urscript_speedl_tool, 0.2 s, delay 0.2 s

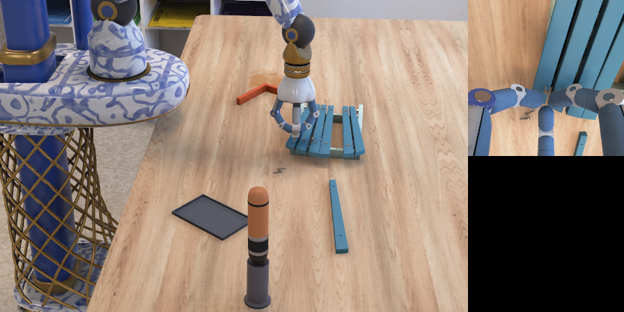R 144 846 1650, 0 100 -4, 85 -2 -52, 9, tips 0 -13 133, 11 6 133, -11 6 132. Base. Camera 903, 0 48 88, 100 0 0

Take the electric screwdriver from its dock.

speedl(in_tool([0.002, 0.000, -0.097, 0.00, 0.00, 0.00]), a=5)
rq_move(239)
set_thumb([0.000, 0.000, 0.000])
set_index([0.000, 0.000, 0.000])
set_middle([0.000, 0.000, 0.000])
set_base([0.000, 0.000, 0.00])
